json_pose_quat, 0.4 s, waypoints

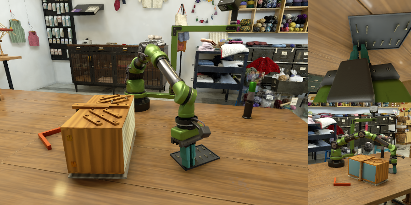R 500 331 21, 10 11 -99, -73 69 0, 11. Camera 1021 324 400, -93 -19 -33, -21 98 1
{"arm": {"position": [0.500, 0.331, 0.021], "rotation": [0.067, -0.393, 0.916, 0.030], "gripper": 0.011}}

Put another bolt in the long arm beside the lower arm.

{"arm": {"position": [0.500, 0.331, 0.017], "rotation": [0.067, -0.394, 0.916, 0.030], "gripper": 0.000}}
